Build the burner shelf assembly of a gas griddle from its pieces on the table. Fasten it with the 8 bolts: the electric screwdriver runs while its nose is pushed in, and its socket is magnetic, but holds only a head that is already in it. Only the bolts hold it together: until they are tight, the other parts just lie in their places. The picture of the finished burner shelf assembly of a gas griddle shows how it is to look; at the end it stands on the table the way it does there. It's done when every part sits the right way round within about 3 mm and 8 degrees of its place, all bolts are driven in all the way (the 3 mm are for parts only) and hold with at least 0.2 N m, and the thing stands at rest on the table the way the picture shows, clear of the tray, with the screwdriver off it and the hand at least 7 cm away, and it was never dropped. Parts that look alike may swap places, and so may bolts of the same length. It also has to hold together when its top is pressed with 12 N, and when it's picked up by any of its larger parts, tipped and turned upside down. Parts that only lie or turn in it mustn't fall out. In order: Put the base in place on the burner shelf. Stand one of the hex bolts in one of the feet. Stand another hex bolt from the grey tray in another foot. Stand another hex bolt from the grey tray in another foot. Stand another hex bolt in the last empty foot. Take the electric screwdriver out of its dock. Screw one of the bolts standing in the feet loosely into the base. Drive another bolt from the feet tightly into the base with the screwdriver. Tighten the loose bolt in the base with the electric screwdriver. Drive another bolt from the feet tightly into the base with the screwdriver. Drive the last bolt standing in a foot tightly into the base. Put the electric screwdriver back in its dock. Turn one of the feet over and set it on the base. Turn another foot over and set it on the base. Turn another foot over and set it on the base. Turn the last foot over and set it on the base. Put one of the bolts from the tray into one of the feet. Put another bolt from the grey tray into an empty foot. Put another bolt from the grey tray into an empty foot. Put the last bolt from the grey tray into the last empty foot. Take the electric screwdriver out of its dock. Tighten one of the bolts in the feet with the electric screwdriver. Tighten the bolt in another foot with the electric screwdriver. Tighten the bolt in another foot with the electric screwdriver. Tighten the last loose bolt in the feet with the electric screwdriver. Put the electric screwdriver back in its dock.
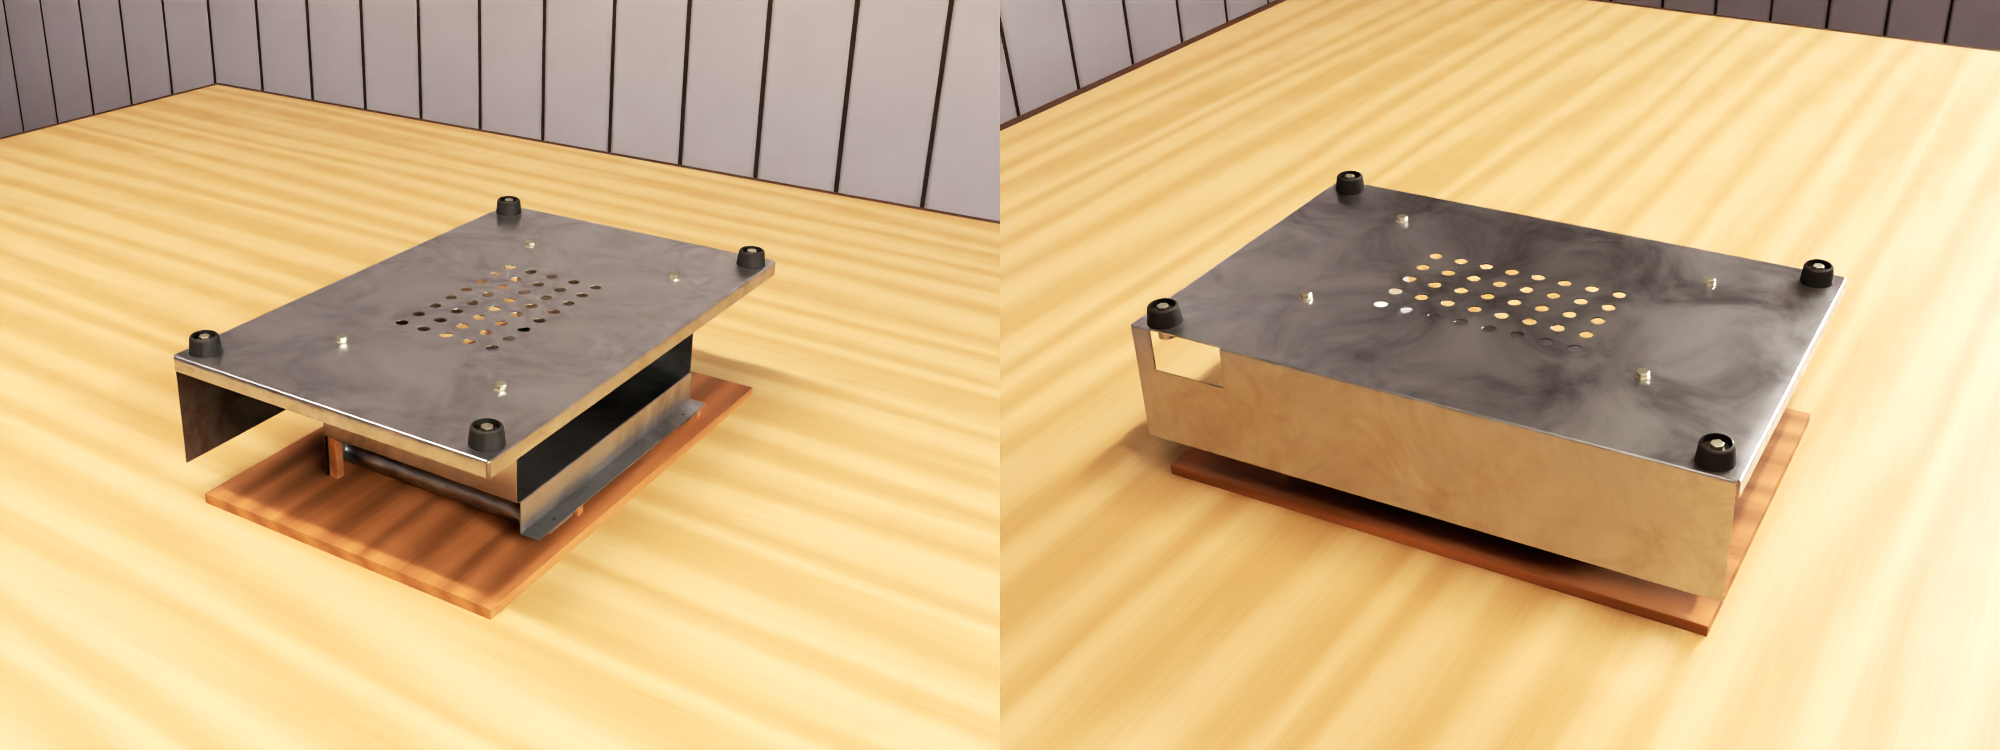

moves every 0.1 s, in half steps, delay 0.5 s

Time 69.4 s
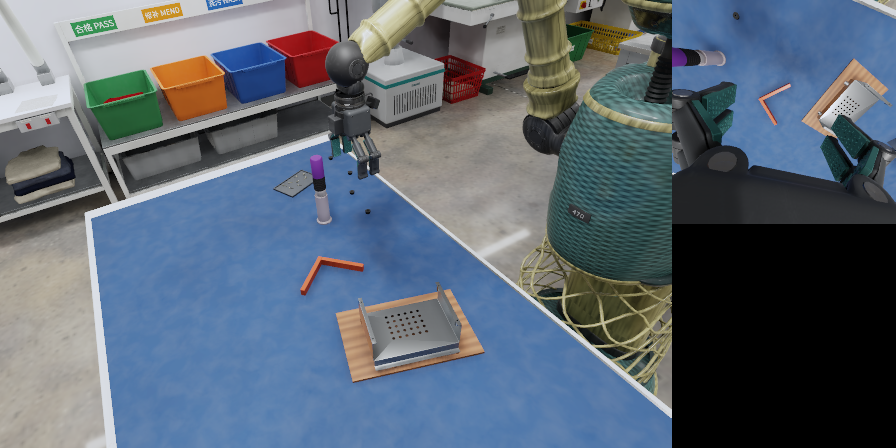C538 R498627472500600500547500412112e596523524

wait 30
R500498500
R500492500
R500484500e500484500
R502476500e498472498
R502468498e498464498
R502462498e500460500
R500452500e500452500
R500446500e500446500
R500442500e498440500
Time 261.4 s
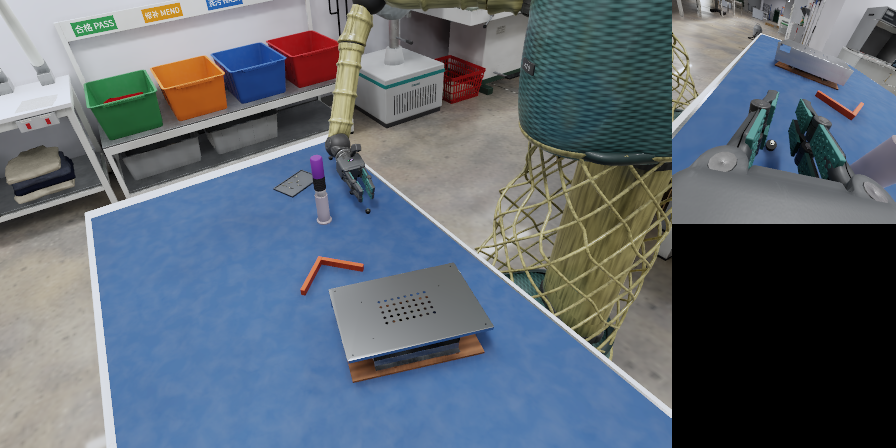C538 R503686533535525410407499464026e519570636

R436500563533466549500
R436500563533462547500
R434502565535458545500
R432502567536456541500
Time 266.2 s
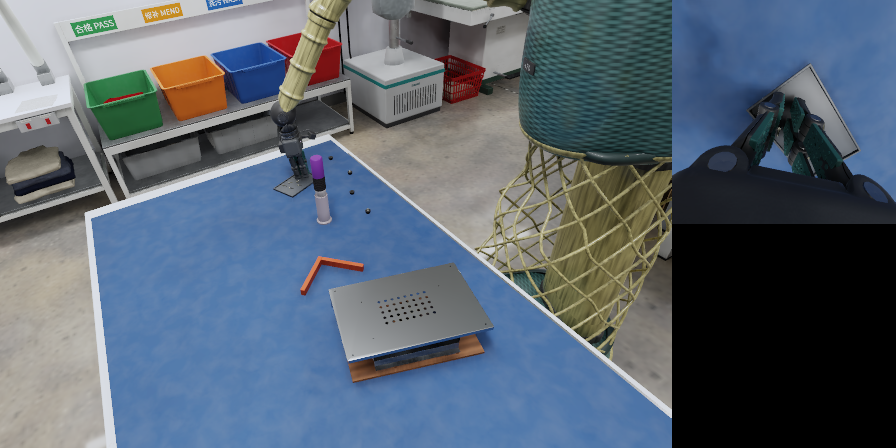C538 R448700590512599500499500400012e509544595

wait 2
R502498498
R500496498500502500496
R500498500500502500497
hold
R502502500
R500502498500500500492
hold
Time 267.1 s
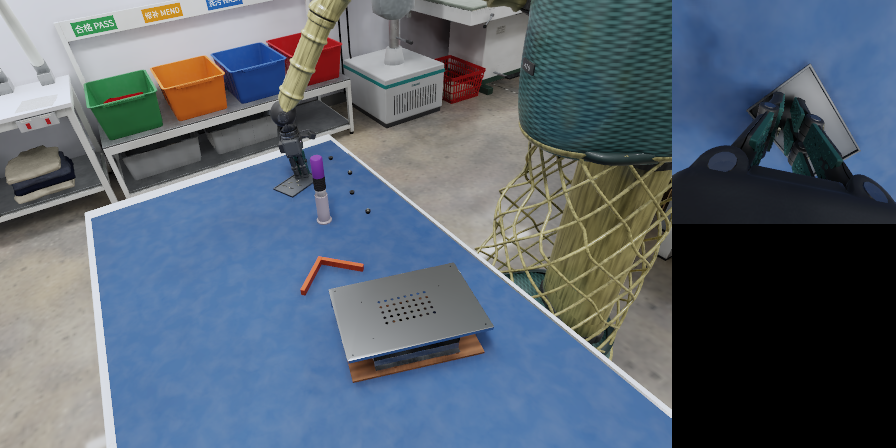C538 R449700589512599500499500400012e510544595

hold
hold
hold
hold
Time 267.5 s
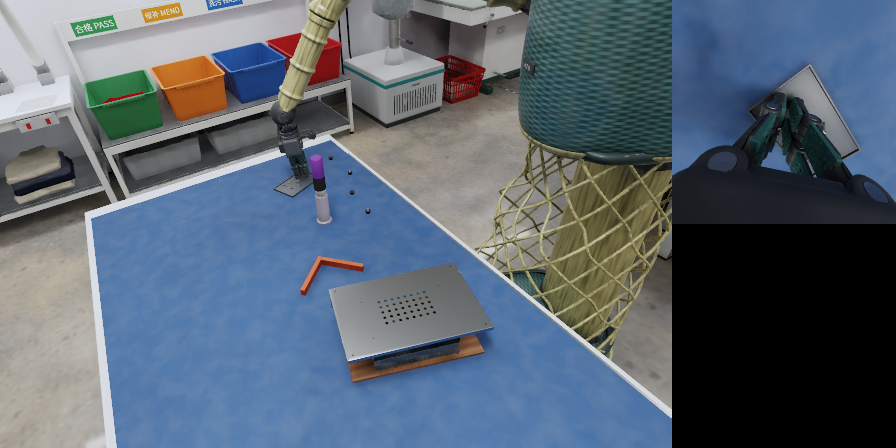C538 R449701590512599500498500400008e510544595

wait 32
R502494500
R502474500
R502448498500502496500
R503424492499510486500
R506410483498520476500
R511410473496532462500
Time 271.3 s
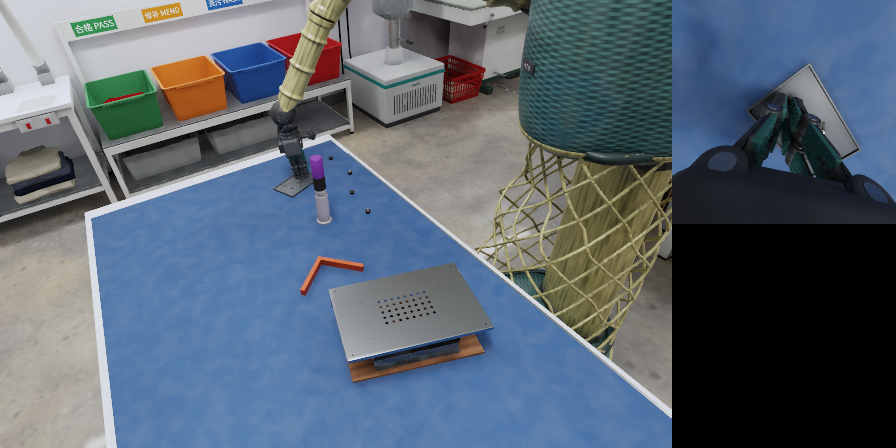C538 R448701589512599500498500400006e509544595

R520422460493540450500
R529446447487542447500
R536468440483542449500
R542488440477542452500
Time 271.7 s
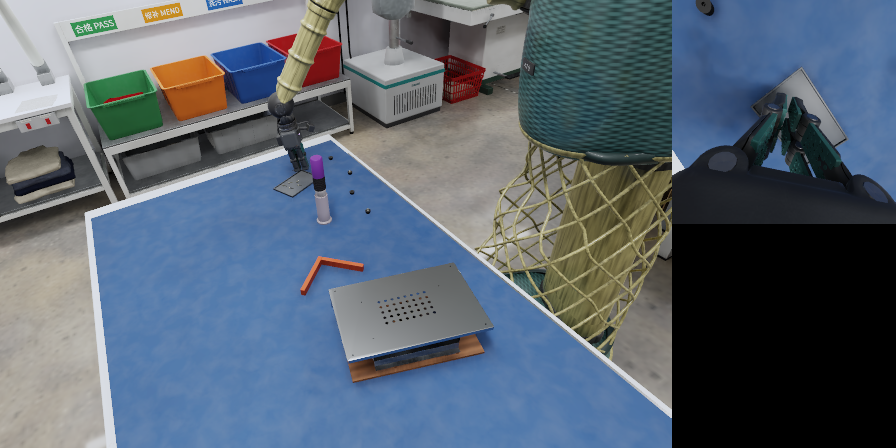C538 R449690589516599499495499400006e511537595

R545506443475542454500
R543522448472540457500
R539534452470540459500
R540546456468540463500
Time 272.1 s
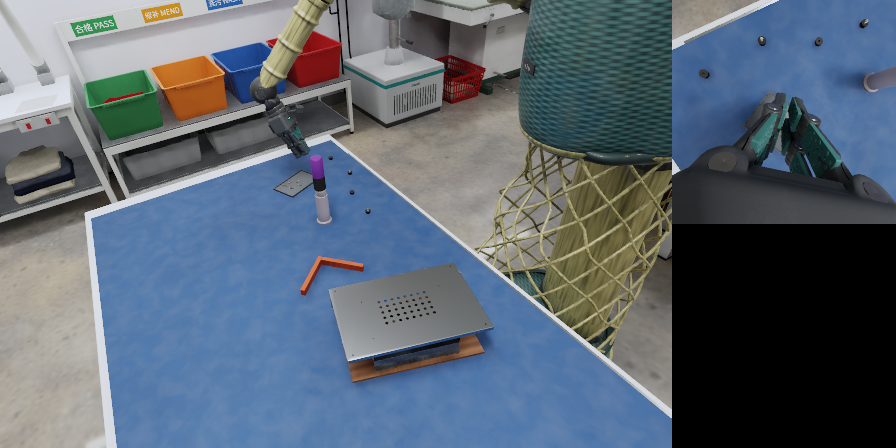C538 R454673579547586482464500407006e511538596

R536552460471534471500
R533554467478524480500
R526552475487514491500
R516544482496506496500
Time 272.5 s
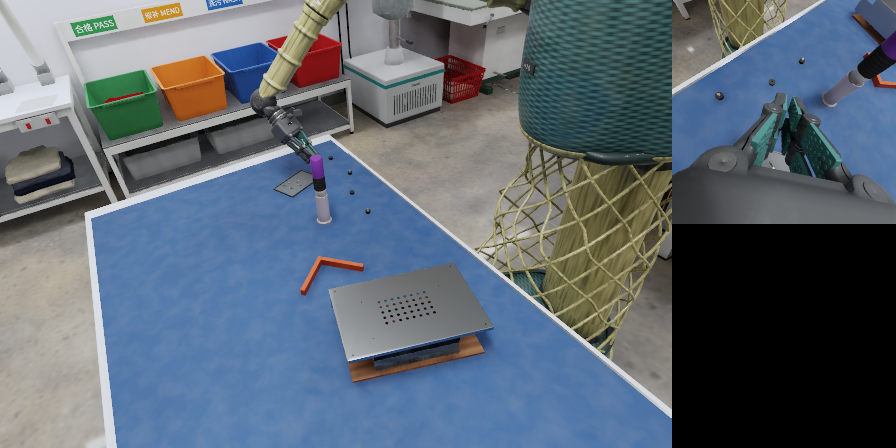C538 R462674568561566456441501419006e510549602

R507532491
R502516496
hold
hold
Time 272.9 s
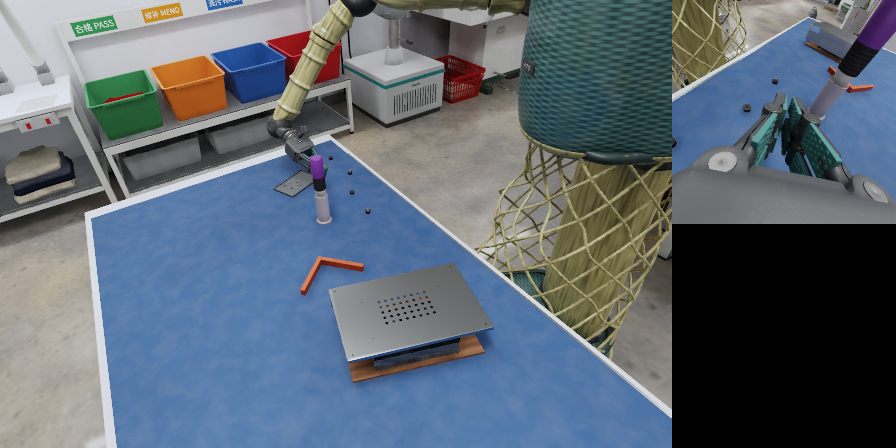C538 R470684560560540431424501435006e510567611

hold
hold
hold
hold
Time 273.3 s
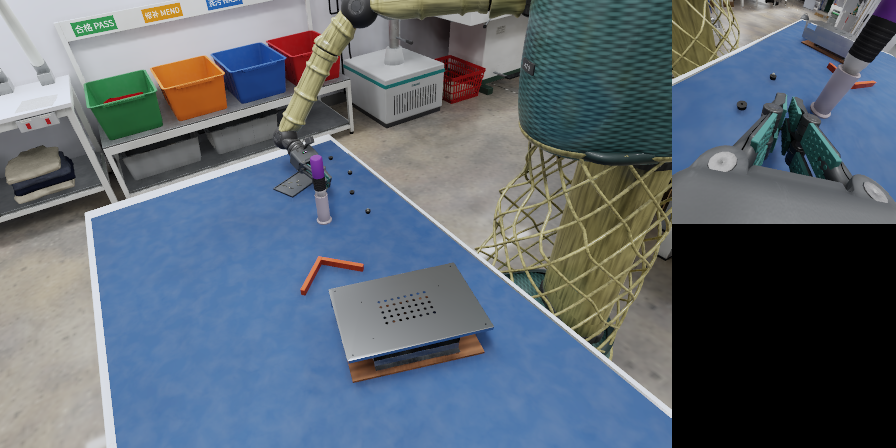C538 R472691557559538429422501437006e510574611

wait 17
R508500499
R522500500
R536498502
R551498503
R559498502
R560498502500500500500
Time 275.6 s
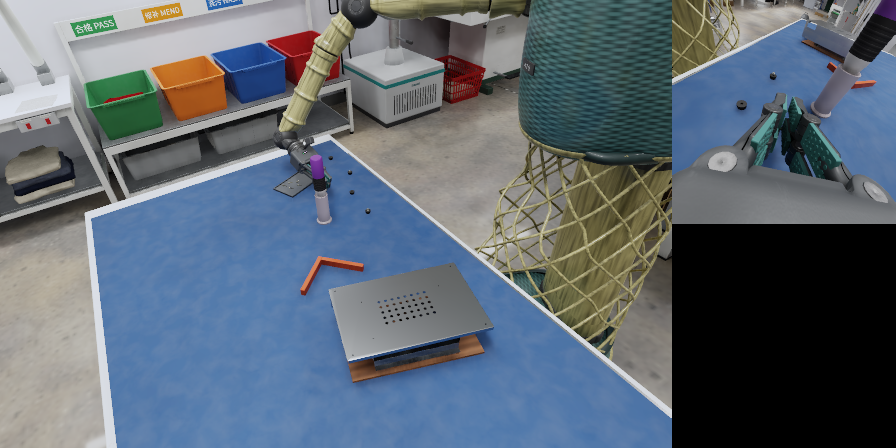C538 R472692557559538429422501437006e510574611

R555500503
R544502502
R530504501
R516508500
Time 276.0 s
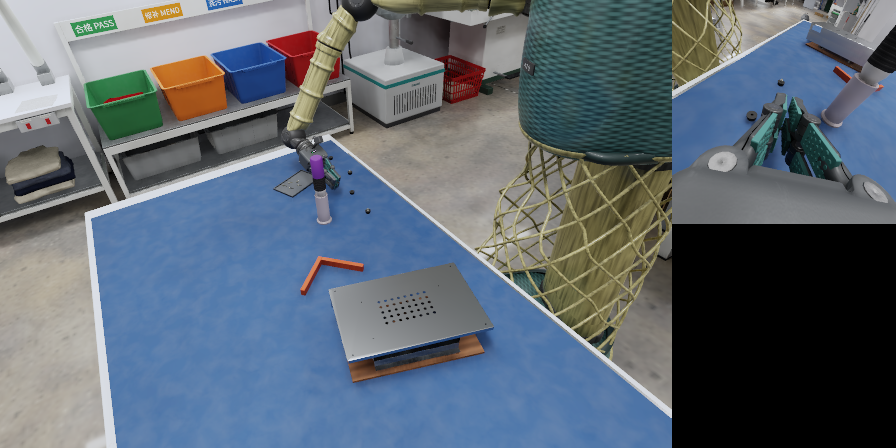C538 R481691558558538428422501437006e511569614

R506510499
hold
R500500498
hold
